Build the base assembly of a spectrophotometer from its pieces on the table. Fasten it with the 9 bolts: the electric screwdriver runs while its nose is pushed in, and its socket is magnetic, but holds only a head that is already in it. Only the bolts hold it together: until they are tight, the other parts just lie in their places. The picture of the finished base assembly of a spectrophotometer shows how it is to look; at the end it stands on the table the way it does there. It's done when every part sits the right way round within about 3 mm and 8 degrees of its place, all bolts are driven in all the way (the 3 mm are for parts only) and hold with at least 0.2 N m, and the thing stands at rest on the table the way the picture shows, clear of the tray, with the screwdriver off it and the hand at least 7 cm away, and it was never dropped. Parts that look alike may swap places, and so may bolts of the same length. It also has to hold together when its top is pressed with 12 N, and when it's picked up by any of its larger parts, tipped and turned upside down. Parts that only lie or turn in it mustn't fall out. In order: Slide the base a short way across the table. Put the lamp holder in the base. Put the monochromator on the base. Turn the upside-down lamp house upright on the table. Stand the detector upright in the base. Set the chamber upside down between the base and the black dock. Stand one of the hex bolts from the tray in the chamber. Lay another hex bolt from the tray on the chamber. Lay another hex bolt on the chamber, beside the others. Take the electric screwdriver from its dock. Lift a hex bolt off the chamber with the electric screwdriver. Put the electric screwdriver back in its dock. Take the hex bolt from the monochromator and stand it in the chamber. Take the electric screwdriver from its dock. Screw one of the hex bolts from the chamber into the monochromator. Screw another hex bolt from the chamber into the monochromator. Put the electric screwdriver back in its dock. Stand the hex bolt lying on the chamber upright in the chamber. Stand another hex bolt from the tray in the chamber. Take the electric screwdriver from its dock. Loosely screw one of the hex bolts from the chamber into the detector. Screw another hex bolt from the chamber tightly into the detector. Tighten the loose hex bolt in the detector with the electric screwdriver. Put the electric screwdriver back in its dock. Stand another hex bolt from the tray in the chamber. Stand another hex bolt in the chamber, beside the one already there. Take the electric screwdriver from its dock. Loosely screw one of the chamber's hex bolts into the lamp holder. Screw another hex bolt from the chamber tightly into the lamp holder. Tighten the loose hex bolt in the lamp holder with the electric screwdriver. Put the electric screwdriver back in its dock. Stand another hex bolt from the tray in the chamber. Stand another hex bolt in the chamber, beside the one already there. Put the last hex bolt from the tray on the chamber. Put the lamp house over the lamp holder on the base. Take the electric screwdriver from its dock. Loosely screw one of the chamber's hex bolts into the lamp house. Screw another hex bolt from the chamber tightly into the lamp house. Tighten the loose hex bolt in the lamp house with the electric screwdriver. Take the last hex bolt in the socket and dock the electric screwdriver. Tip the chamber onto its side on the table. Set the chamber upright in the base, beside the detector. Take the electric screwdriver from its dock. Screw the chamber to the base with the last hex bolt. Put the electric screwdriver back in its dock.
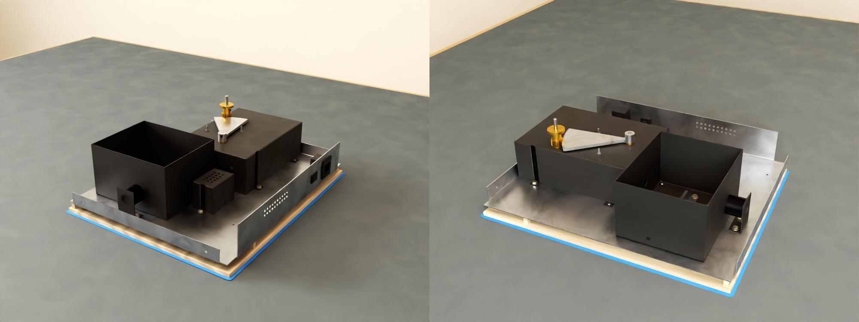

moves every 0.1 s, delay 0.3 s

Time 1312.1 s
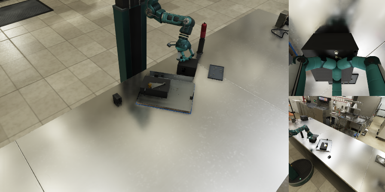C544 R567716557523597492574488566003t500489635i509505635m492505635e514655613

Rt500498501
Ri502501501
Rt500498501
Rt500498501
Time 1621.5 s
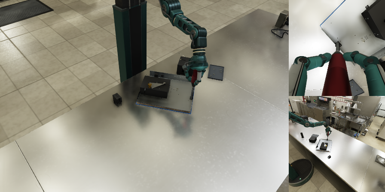C544 R567694480501600499492501600028t500478652i521512651m481511652e537629558

Ri471477478m529478478
Ri471477478m529478478
R501500500i471477478m529478478
Ri471477478m529478478
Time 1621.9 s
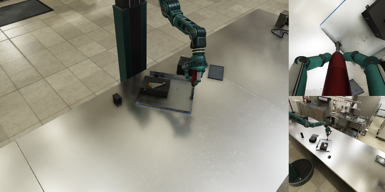C544 R566694480502600499492501600028t500478652i521512651m481511652e536629558

Ri471477478m529478478
Ri471477478m529478478
Ri471477478m529478478
Ri471477478m529478478
Ri471477478m529478478
Ri471477478m529478478
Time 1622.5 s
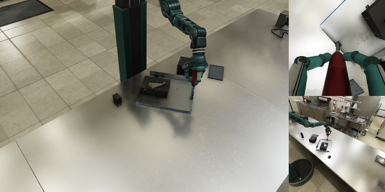C544 R566694480501600499492501600028t500478652i521512651m481511652e536629558

Ri471477478m529478478
Ri471477478m529478478
Ri471477478m529478478
Ri471477478m529478478
Ri471477478m529478478
Ri471477478m529478478
Ri471477478m529478478
Ri471477478m529478478
Ri471477478m529478478
Ri471477478m529478478
Ri471477478m529478478
Ri471477478m529478478
Ri471477478m529478478
Ri471477478m528478478
Ri471477478m528478478
Ri471477478m528478478
Ri471477478m528478478
Ri471477478m528478478
Ri471477478m528478478
Ri471477478m528478478
Ri471477478m528478478
Ri471477478m528478478
Ri471477478m528478478
Ri471477478m528478478
Ri471477478m528478478
Ri471477478m528478478
R500499500i471477478m528478479
R499499499i471477478m528478479
R498499498i471477478m528478478
R497499498i471477478m528478479
R497499498i471477478m528478478
R497499498i472477478m528478479
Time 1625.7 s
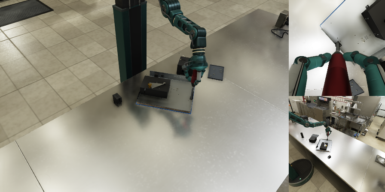C544 R566694480502600499492501600028t500478652i521512651m481511652e536629558

R497499497i472477478m528478479
R497499497i472477478m528478479
R497499498i471477478m528478478
R497499498i472477478m528478479
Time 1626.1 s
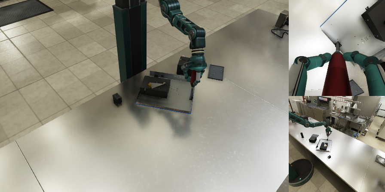C544 R565694479502600499492501600028t500478652i521512651m481511652e536629557

R497499498i472477478m528478479
R497498498i472477478m528478479
R497498498i472477478m528478479
R498498498i472477478m528478479
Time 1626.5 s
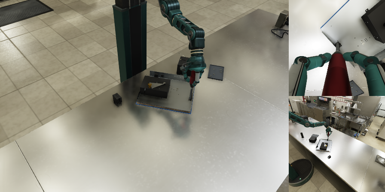C544 R564694478502600499492501600028t500478652i521512651m481511652e535628557

R499498499t500528485i472477478m528478479
Ri472477478m528478479
Rt500527485i472477478m528478479
R500499500i471477478m528478478
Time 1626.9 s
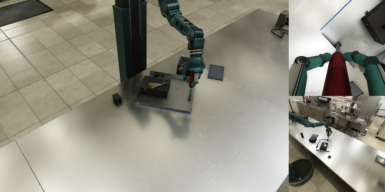C544 R563694477502600499492501600028t500478652i521512651m481511652e535628556

Ri472477478m528478479
Ri472477478m528478479
Ri472477478m528478479
Ri472477478m528478479
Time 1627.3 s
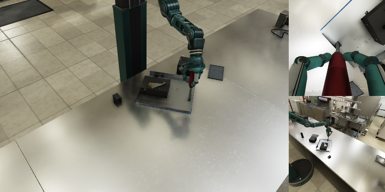C544 R563694477502600499492501600028t500478652i521512651m481511652e535628556

Ri472477478m528478479
Ri472477478m528478479
Ri472477478m528478479
Ri472477478m528478479
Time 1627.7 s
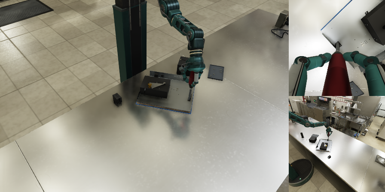C544 R563694477502600499492501600028t500478652i521512651m481511652e535628556

Ri472477478m528478479
Ri472477478m528478479
Ri472477478m528478479
Ri472477478m528478479
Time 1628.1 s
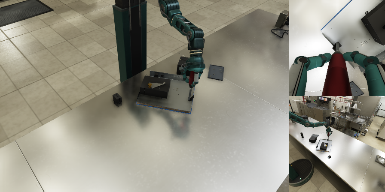C544 R563694477502600499492501600028t500478652i521512651m481511652e535628556

Ri472477478m528478479
Ri472477478m528478479
Ri472477478m528478479
Ri472477478m528478479
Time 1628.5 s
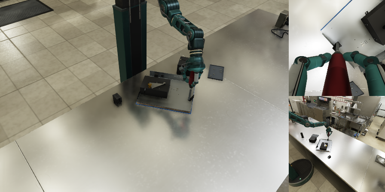C544 R563694477502600499492501600028t500478652i521512651m481511652e535628556

Ri472477478m528478479
Ri472477478m528478479
Ri472477478m528478479
Ri472477478m528478479
Ri472477478m528478479
Ri472477478m528478479
Ri472476478m528478479
Ri472476478m528478479
Ri472476478m528478479
Ri472476478m528478479
Ri472476478m528478479
Ri472476478m528478479
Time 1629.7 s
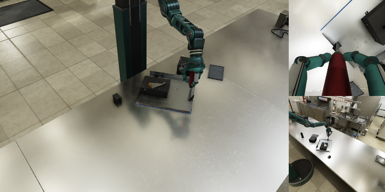C544 R563694477502600499492501600028t500478652i521512651m481511652e535628556

Ri472476478m528478479
Ri472476478m528478479
Ri472476478m528478479
Ri472476478m528478479
Ri472476478m528478479
Ri472476478m528478479
Ri472476478m528478479
Ri472476478m528478479
Ri472476478m528478479
Ri472476478m528478479
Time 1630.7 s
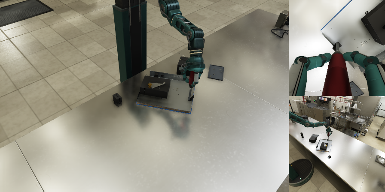C544 R563694477502600499492501600028t500478652i521512651m481511652e535628556

Ri472476478m528478479
Ri472476478m528478479
Ri472476478m528478479
Ri472476478m528478479
Ri472476478m528478479
Ri472476478m528478479
Ri472476478m528478479
Ri472476478m528478479
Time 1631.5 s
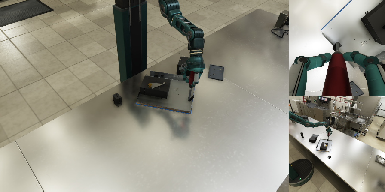C544 R563694477502600499492501600028t500478652i521512651m481511652e535628556

Ri472476478m528478479
Ri472476478m528478479
Ri472476478m528478479
Ri472476478m528478479
Ri472476478m528478479
Ri472476478m528478479
Ri472476478m528478479
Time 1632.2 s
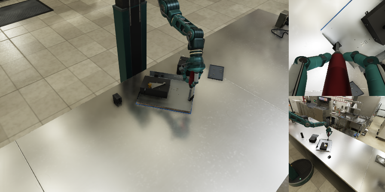C544 R563694477502600499492501600028t500478652i521512651m481511652e535628556

Ri472476478m528478479
Ri472476478m528478479
Ri472476478m528478479
Ri472476478m528478479
